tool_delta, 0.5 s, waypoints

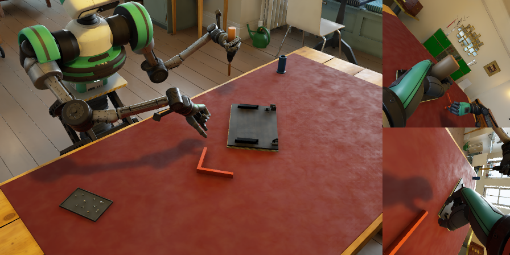R 50 879 1221, 57 80 -19, 8 17 98, 26, tips 15 19 125, 15 75 126, 7 43 74, -10 40 66, -21 39 59. L 154 679 1544, -29 -2 -96, -96 1 29, 0, tips 15 -44 122, 24 -46 124, 5 -46 123, -9 -35 69, -22 -35 67. Base. Camera 1720, 0 58 82, 100 0 0

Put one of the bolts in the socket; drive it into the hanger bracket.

R500500500500500500546t501470498i501531498m500500500r500500499l500500500 L501500500500499500500t504478489i492517490m500510494r500497494l501496492 B500500500
